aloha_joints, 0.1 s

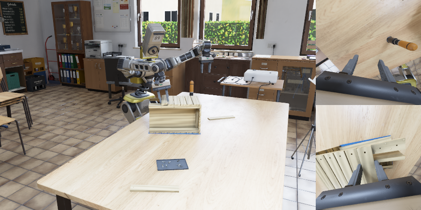R joints 119 49 -123 62 -63 81 55, 554 -385 203, 14 13 -98, -72 -67 -19, 36. L joints 124 50 -101 94 -66 104 20, 432 252 291, 0 -1 -100, -42 -91 1, 58. Torso joints 313. Base. Camera 1633 -1583 662, -66 70 -29, 73 69 0
[2.173, 0.868, -1.756, 1.636, -1.159, 1.817, 0.350, 0.53, 2.079, 0.850, -2.140, 1.087, -1.093, 1.422, 0.964, 0.32, 0.313, 0.000, 0.000, 0.000]

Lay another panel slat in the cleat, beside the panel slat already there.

[2.173, 0.869, -1.756, 1.636, -1.159, 1.817, 0.350, 0.53, 2.078, 0.846, -2.141, 1.081, -1.092, 1.426, 0.962, 0.00, 0.313, 0.000, 0.000, 0.000]
